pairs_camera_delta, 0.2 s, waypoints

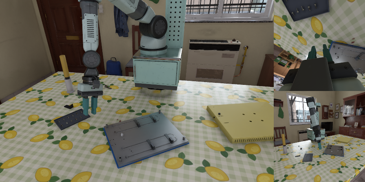R -204 89 774, -7 99 15, 77 -4 63, 26. Camera 1282, -4 -88 -46

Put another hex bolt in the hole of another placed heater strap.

position x=-54 y=+7 z=+23 rotation rx=+6.6 ry=-1.2 rz=-5.8
